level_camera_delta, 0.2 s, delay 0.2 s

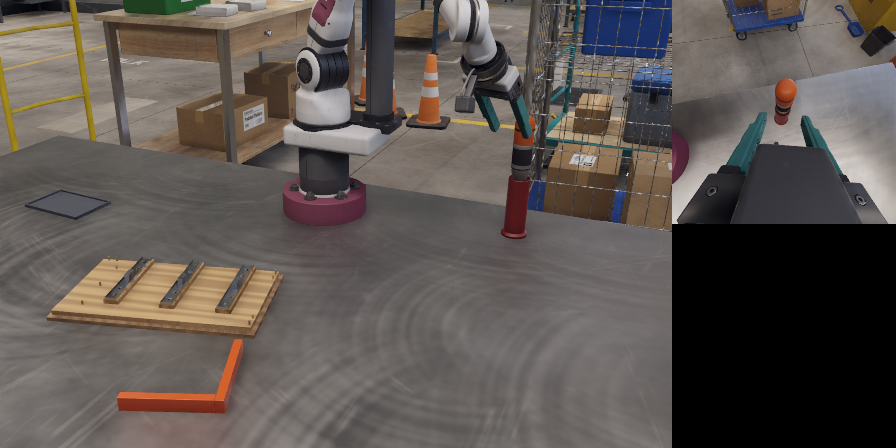R 294 339 1147, 42 79 44, 73 -1 -69, 50. Camera 1318, 0 41 91, 100 1 0

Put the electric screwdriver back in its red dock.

done
